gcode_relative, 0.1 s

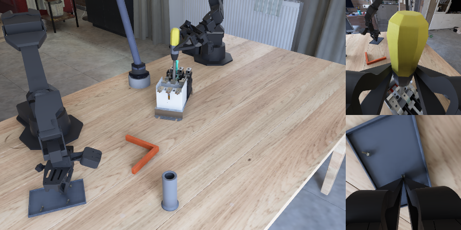R 368 -594 15, -2 0 -100, -72 69 1, 2. L 251 -29 246, -28 -85 -45, -95 32 -1, 30. Camera 1019 -832 664, -59 60 -54, 72 69 -1

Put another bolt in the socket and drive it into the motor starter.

T1 G91 G1 X0.0 Y0.0 Z0.0 A0.0 B0.0 C0.0 S0.0
T2 G91 G1 X0.0 Y0.0 Z0.0 A0.0 B0.0 C0.0 S19.2
